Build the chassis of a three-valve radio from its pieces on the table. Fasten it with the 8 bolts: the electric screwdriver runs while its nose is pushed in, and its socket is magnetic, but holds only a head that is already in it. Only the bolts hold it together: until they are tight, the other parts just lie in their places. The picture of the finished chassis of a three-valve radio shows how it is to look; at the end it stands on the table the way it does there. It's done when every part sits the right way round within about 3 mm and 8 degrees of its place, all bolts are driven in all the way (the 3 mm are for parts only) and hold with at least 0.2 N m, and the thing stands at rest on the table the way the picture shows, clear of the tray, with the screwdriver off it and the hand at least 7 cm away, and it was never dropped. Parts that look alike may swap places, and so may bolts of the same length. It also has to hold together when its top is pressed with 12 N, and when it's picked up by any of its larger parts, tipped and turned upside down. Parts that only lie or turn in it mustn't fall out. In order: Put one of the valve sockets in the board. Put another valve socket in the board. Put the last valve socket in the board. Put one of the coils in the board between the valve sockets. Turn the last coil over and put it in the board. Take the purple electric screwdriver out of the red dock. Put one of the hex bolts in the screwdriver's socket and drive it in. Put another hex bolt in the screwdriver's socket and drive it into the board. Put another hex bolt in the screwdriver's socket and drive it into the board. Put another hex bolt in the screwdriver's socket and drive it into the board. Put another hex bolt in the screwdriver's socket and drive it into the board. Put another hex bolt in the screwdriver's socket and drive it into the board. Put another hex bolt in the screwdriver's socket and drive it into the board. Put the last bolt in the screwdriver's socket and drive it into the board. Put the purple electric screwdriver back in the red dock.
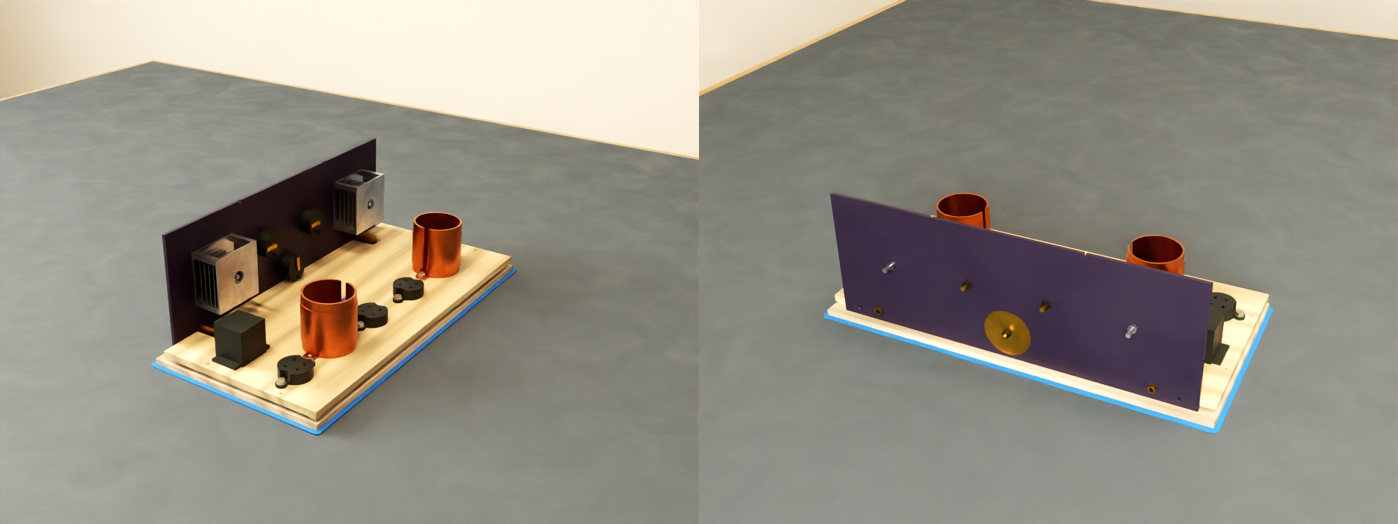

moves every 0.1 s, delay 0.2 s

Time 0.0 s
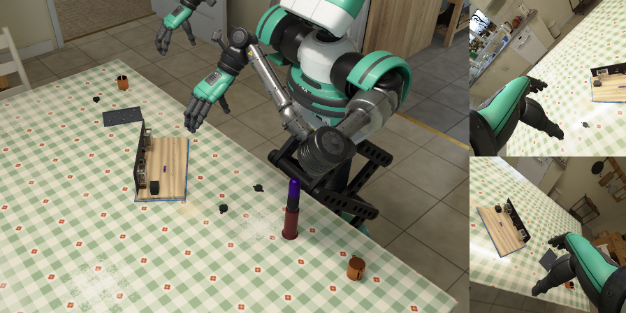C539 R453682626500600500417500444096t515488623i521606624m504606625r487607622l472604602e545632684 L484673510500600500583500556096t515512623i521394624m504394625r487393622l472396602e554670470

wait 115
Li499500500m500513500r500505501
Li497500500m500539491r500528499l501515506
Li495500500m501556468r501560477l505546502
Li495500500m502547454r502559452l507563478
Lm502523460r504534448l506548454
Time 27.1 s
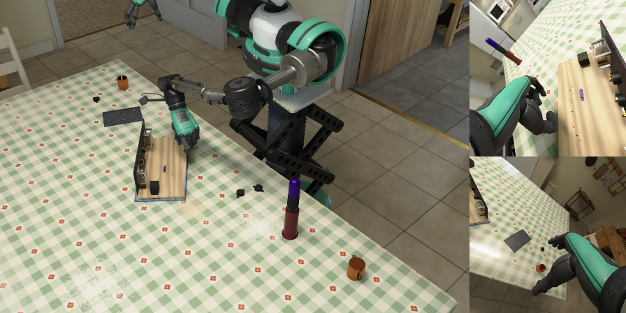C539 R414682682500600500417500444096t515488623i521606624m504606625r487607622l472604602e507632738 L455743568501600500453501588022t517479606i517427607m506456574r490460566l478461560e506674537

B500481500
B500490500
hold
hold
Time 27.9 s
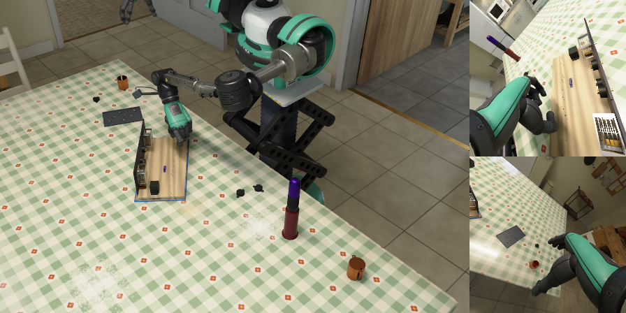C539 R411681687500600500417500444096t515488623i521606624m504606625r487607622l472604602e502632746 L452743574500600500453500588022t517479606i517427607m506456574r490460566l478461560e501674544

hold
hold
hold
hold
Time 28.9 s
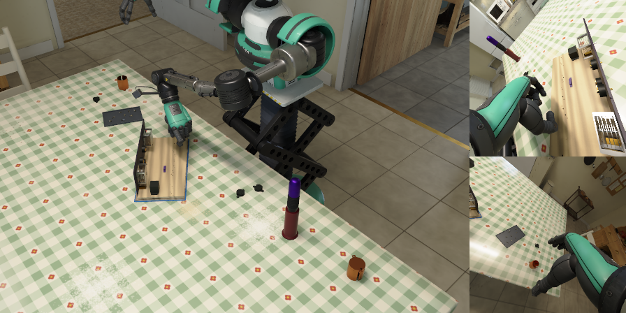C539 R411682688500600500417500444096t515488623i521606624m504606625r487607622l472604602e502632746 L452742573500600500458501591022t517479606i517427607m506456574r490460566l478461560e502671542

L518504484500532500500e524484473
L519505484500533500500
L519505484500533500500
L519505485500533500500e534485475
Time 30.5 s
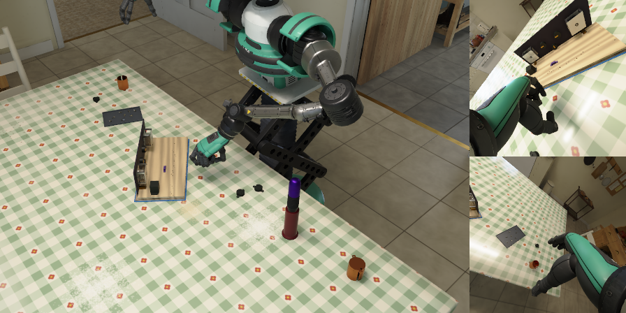C539 R411682688500600500417500444096t515488623i521606624m504606625r487607622l472604602e502632746 L483749548501600499599499514022t517479606i517427607m506456574r490460566l478461560e579667518

L515504485501528500500
L514504486500527501500
L515505486500527500500
L517505485500530500500
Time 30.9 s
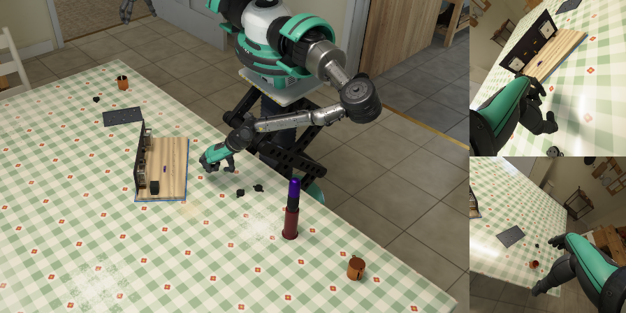C539 R411681688500600500417500444096t515488623i521606624m504606625r487607622l472604602e502633746 L490751542500600500595500468022t517479606i517427607m506456574r490460566l478461560e587668521

L517505485500533500500
L518505485501534500500
L518504485501534500500
L518504485500534500500
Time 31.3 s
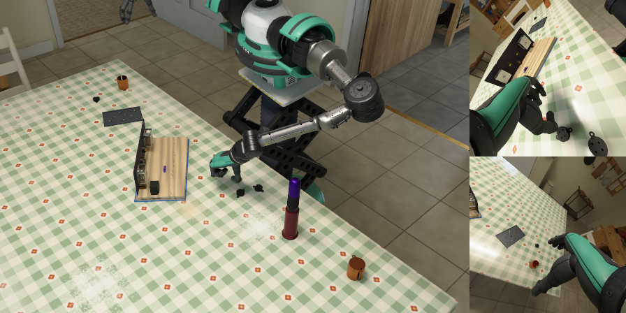C539 R411682688500600500417500444096t515488623i521606624m504606625r487607622l472604602e502633746 L496753536500600500575500434022t517479606i517427607m506456574r490460566l478461560e587668521

L517506486500533499500
L514509488500526499500
L509511492500517499500
L505508496500509499500
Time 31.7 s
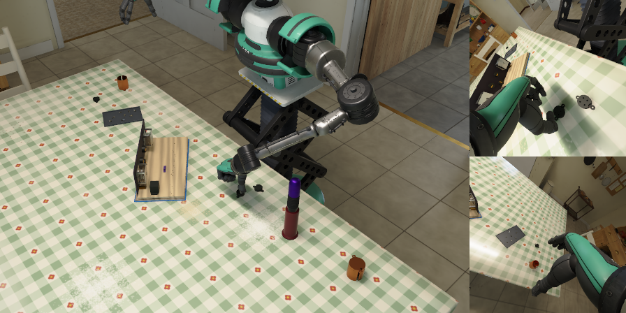C539 R411682688500600500417500444096t515488623i521606624m504606625r487607622l472604602e502633746 L504756530499600501535501406022t517479606i517427607m506456574r490460566l478461560e581668518

hold
hold
hold
hold
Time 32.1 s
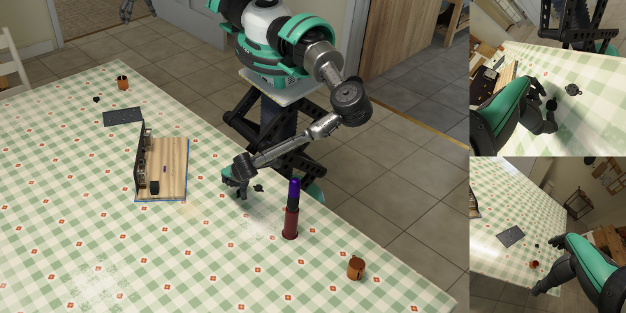C539 R411682688500600500417500444096t515488623i521606624m504606625r487607622l472604602e502633746 L505758529500600501527501404022t517479606i517427607m506456574r490460566l478461560e579669518

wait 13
L500501500
L500503500
L500504500500499500500
L500504500
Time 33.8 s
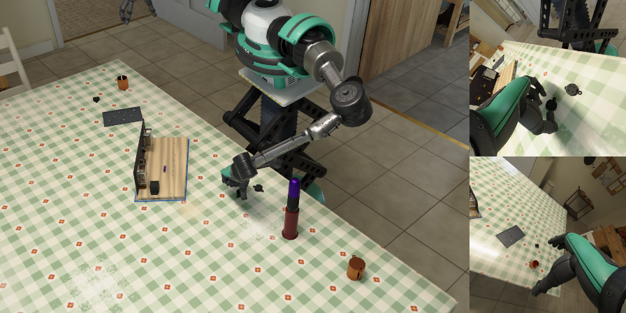C539 R411682688500600500417500444096t515488623i521606624m504606625r487607622l472604602e502633746 L505759529500600501527501404022t517479606i517427607m506456574r490460566l478461560e579669518

L500504499
L500505499500499500500
L500505500
L500504501
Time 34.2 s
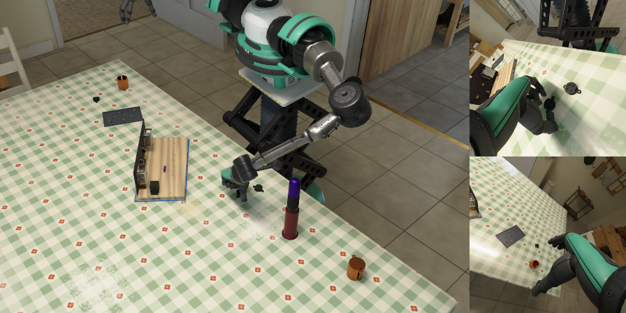C539 R411682688500600500417500444096t515488623i521606624m504606625r487607622l472604602e502633746 L505761528500600501529501404022t517479606i517427607m506456574r490460566l478461560e578670518

L500504500
L500504500
L500503500
L500499500i500500501
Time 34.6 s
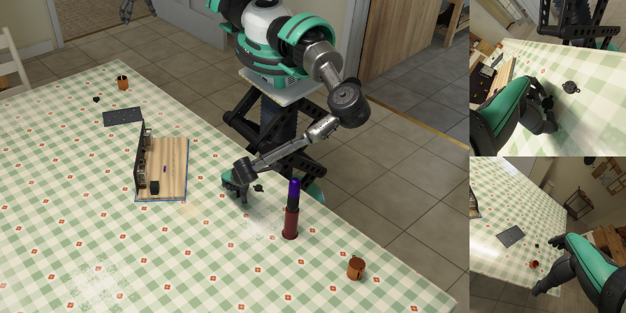C539 R411682688500600500417500444096t515488623i521606624m504606625r487607622l472604602e502633746 L505762529500600501529501404022t517479606i517427607m506456574r490460566l478461560e577670517

hold
hold
hold
hold
hold
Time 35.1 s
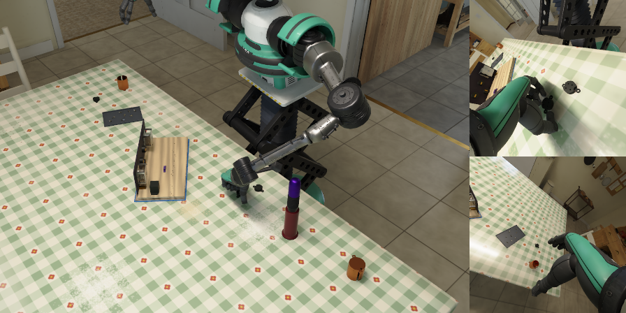C539 R411682688500600500417500444096t515488623i521606624m504606625r487607622l472604602e502633746 L505762529500600501529501404022t517479606i517427608m506456574r490460566l478461560e578670518

Lt500496500i500504500
Li500505500
Lt500496500
Li500505500
L500500500t500498500i500505500
hold
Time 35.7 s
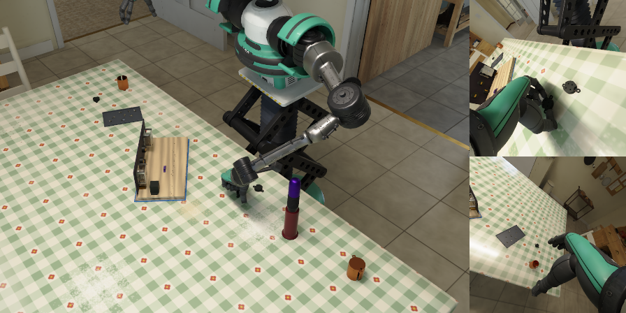C539 R411682688500600500417500444096t515488623i521606624m504606625r487607622l472604602e502633746 L505762529500600501529501404015t517475606i517432608m506456574r490460566l478461560e578670518

Li500500501
Li500502499r500500499
Lt501497499i501504498m500500497r500500497l501499498
Lt500494498i501507497
Lt500495498m500500497r500500497l501500497
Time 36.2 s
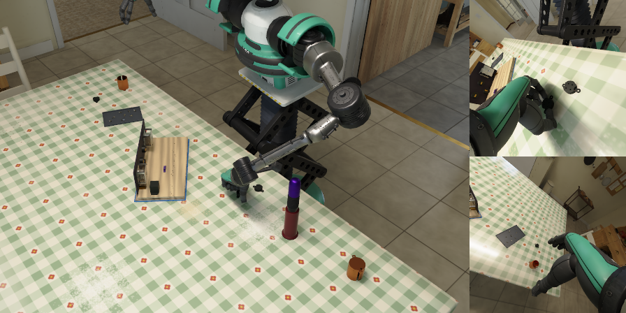C539 R411682688500600500417500444096t515488623i521606624m504606625r487607622l472604602e502633746 L505762529500600501529501404012t517473606i518435607m506456572r490460565l479461559e578670518

Lt500494498i501507497m500500497r500500497l500500497
Lm500500497r500500497
Lm500500497r500500497l500500498
Lm500500497r500500497l500499498
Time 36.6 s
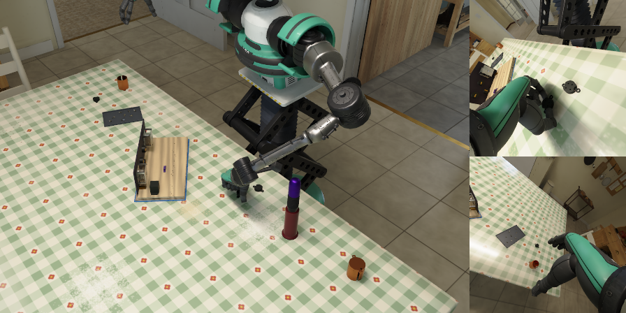C539 R411682688500600500417500444096t515488623i521606624m504606625r487607622l472604602e502633746 L505762529500600501529501404011t517472606i518435607m506456569r490460561l479460556e578670518

Li501508497m500500497l501499498
Lm500500497r500499498l500499498
Lm500500497r500499498l500499498
Lm500499498
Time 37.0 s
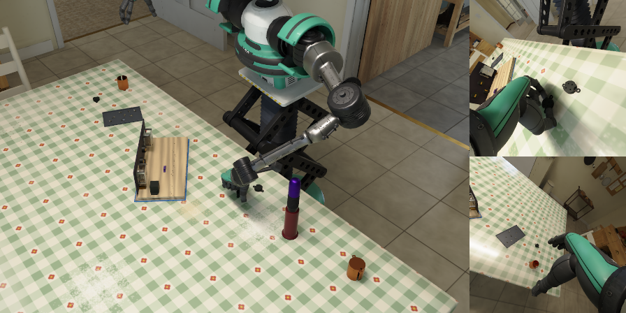C539 R411682688500600500417500444096t515488623i521606624m504606625r487607622l472604602e502633746 L505762529500600501529501404011t517472606i517435608m506456565r491460558l479459553e578670518

Lm500499498r499499499l500499498
Lm500499499
Lr499499499
Lr500498499
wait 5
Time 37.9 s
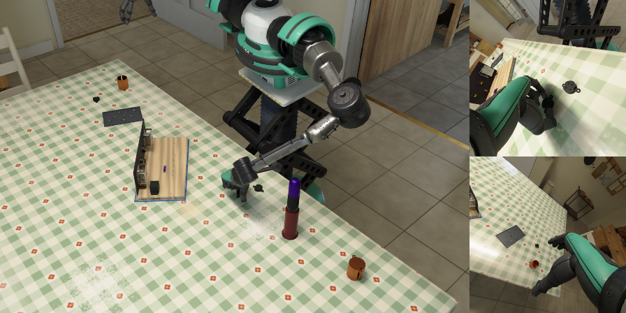C539 R411682688500600500417500444096t515488623i521606624m504606625r487607622l472604602e502633746 L505762529500600501529501404012t517472606i517435608m506455563r490457556l478458551e578670518

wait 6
L500493500499499500500
L499483500499497500500
L494481500500489500500
L489487500501477500500
L485493500500469500500
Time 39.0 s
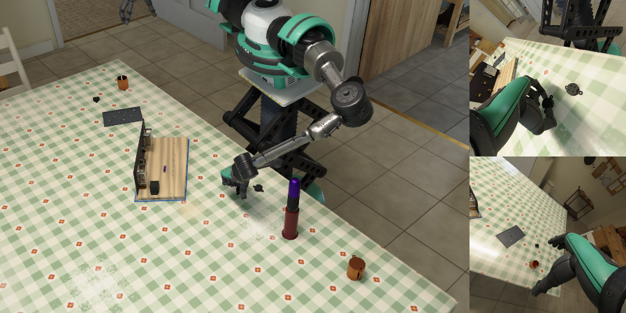C539 R411682688500600500417500444096t515488623i521606624m504606625r487607622l472604602e502633746 L504757529500600500535500406012t517472606i517435608m506455563r490457556l478458551e581669518

L484497501500467500500
L483498501500467500500
L483498501500467501500
L483498501500466501500
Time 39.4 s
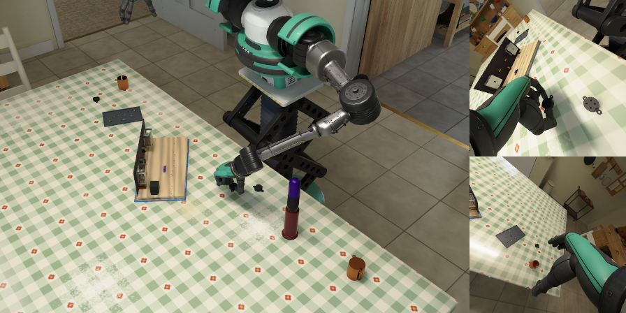C539 R411682688500600500417500444096t515488623i521606624m504606625r487607622l472604602e502633746 L498755529501600500573500432012t517472606i517435608m506455563r490457556l478458551e586669520

L484499501500466500500
L484499501499468500500
L485498501499470500500
L485498501500471501500
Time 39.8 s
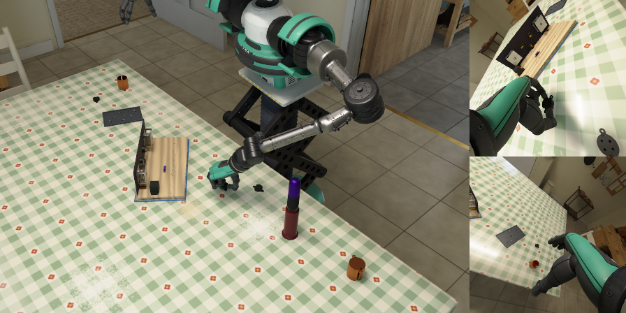C539 R411682688500600500417500444096t515488623i521606624m504606625r487607622l472604602e502633746 L491755529501600500596499474012t517472606i517435608m506455563r490457556l478458551e588669521

L485498501500471501500
L485498501500470500500
L484498501499468500500
L482497501499467501500e473503492
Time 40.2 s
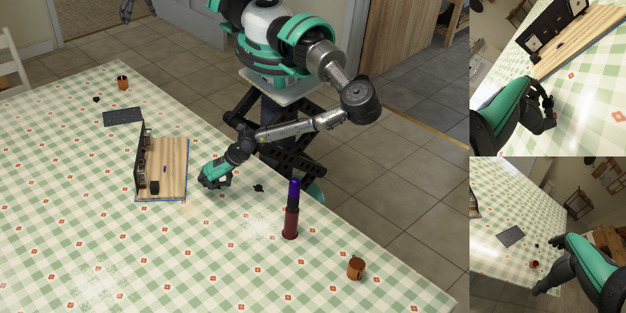C539 R411682688500600500417500444096t515488623i521606624m504606625r487607622l472604602e502633746 L485754529501600501599499515012t517472606i518435608m506455563r490457556l478458551e584670520

L482497501499466501500
L482498500499466500500
L483499501500466499500
L483499500500466499500
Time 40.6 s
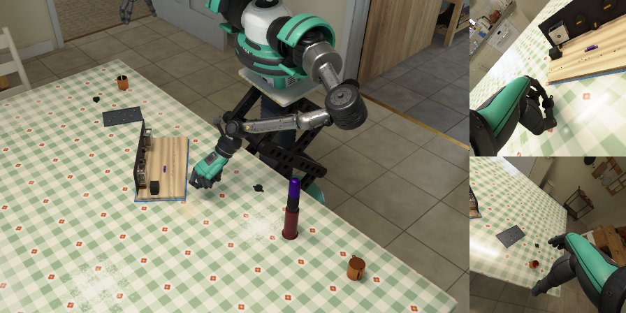C539 R411682688500600500417500444096t515488623i521606624m504606625r487607622l472604602e502633746 L476753529500600500577500564012t517472606i518435608m506455563r490457556l478458551e572672516

L483498501500466500500
L484499501499466499500e453508503
L484499501499466499500
L483498501500466499500
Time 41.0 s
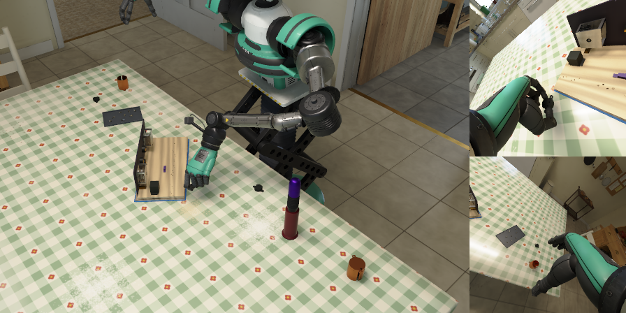C539 R411681688500600500417500444096t515488623i521606624m504606625r487607622l472604602e502633746 L470753529499600500543500590011t517472606i518435608m506455563r490457556l478458551e554676516

L483499501500466499500
L483498501500467499500e458509514
L483498501500467499500
L483498501500467500500
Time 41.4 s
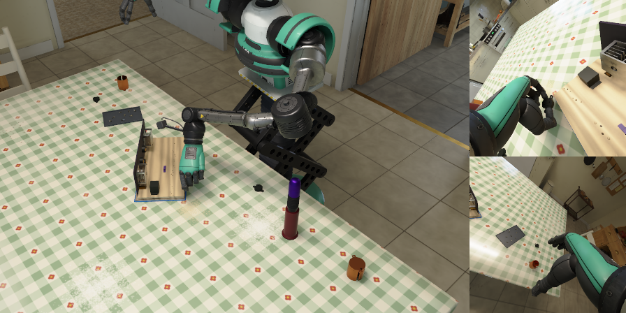C539 R411682688500600500417500444096t515488623i521606624m504606625r487607622l472604602e502632746 L463752529500600500495500600011t517472606i518435608m506455563r490457556l478458551e536680520

L484498501500467500500
L485498501500468500500e469507520
L486498501500472500500
L487499501500476500500
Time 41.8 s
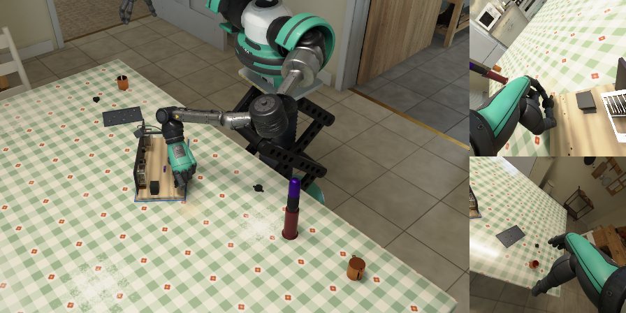C539 R411681688500600500417500444096t515488623i521606624m504606625r487607622l472604602e502632746 L455751529500600500445500584011t517472606i518435608m506455563r490457556l478458551e522684528

L490504501500480500500
L492508500500485500500
L496512500500492500500
L499513500500497500500
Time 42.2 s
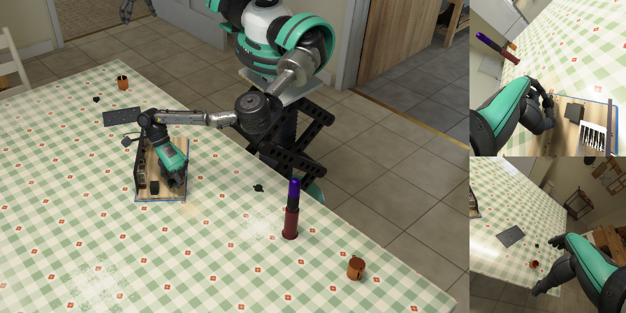C539 R411682688500600500417500444096t515488623i521606624m504606625r487607622l472604602e502632746 L452752530500600500426500568011t517472606i518435608m506455563r490457556l478458551e514687535

L500508500
hold
hold
hold
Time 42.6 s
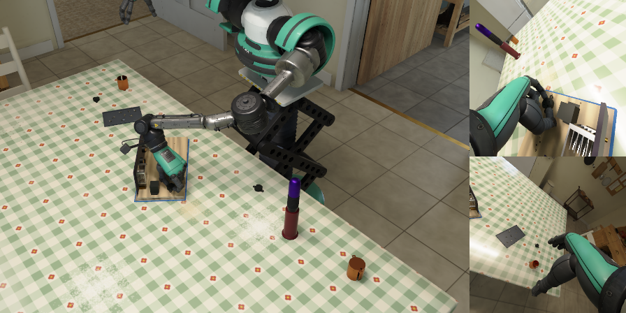C539 R411682688500600500417500444096t515488623i521606624m504606625r487607622l472604602e502632746 L451756530500600500424500566011t517472606i518435608m506455563r490457556l478458551e513688536

hold
hold
Lt499495497
hold
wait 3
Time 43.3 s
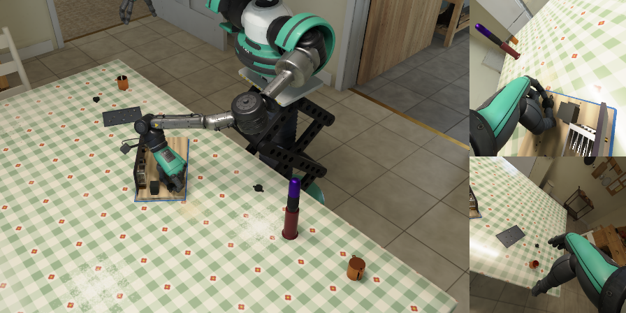C539 R411682688500600500417500444096t515488623i521606624m504606625r487607622l472604602e502632746 L451756530500600500425500566011t517471606i518435608m506455563r490457556l478458551e513688536

hold
hold
hold
hold
L500500500
hold
hold
hold
hold
hold
hold
hold
hold
Li501508497
hold
hold
hold
hold
Lt500495497
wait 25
Lt501495497
hold
hold
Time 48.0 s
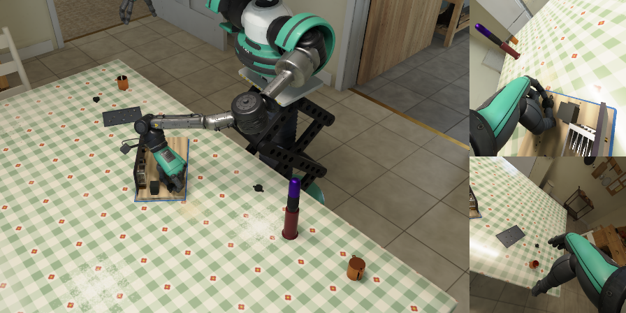C539 R411682688500600500417500444096t515488623i521606624m504606625r487607622l472604602e502632746 L451756530500600500425500566011t517471606i517435608m506455563r490457556l478458551e513688536

hold
Lt500495498
hold
hold
hold
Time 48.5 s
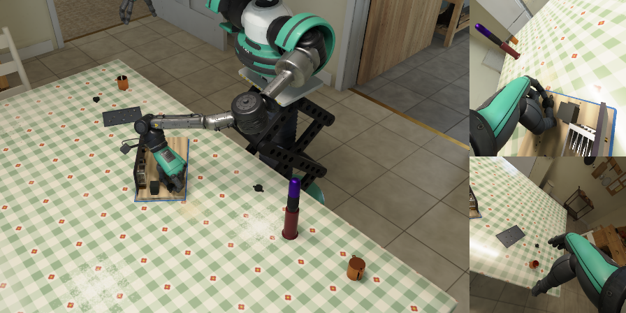C539 R411682688500600500417500444096t515488623i521606624m504606625r487607622l472604602e502632746 L451756530500600500425500566011t518471606i517435608m506455563r490457556l478458551e513688536

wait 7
Lt499495497
hold
hold
hold
hold
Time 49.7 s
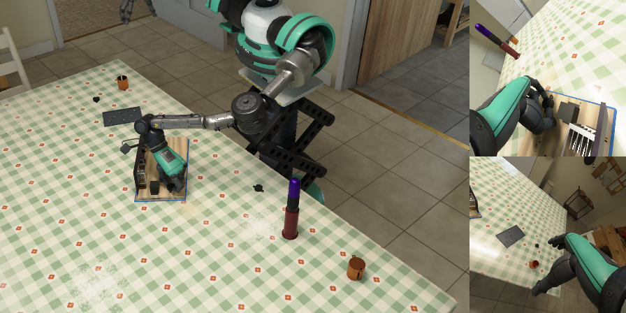C539 R411682688500600500417500444096t515488623i521606624m504606625r487607622l472604602e502632746 L451756530500600500425500566011t517471606i517435608m506455563r490457556l478458551e513688536

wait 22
L500494500
L500485501500502500500
L500482503500509500500
L500487506500519500500e508489488
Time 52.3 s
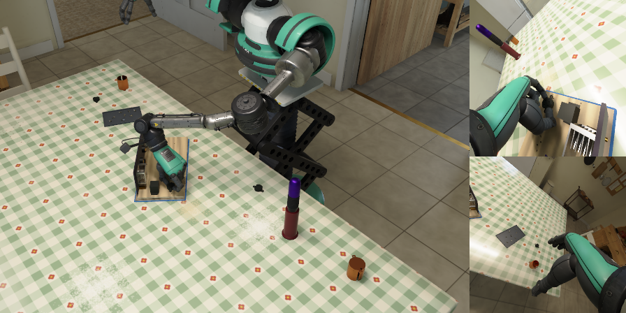C539 R411682688500600500417500444096t515488623i521606624m504606625r487607622l472604602e502632746 L451753530500600500425500566011t517471606i517435608m506455563r490457556l478458551e513687535

L501494508500527500500
L500498509500531500500
L500500509500533500500
L500500508500533500500
